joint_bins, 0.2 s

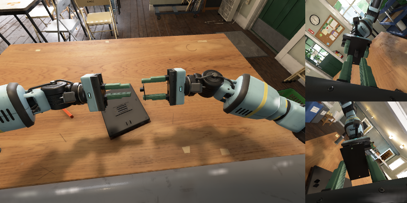R joints 77 45 -66 108 -31 33 -145, 457 -15 240, 0 100 0, 50 0 87, 44. L joints 102 51 -98 108 9 34 2, 460 46 239, 0 -100 0, -50 0 -86, 17. Torso joints 415. Base. Head -6 54. Camera 182 -8 552, 58 -6 -81, -10 -99 0

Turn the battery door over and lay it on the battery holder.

128 127 128 127 127 128 128 79 127 126 129 128 128 126 128 40 128 128 128 128 128 128
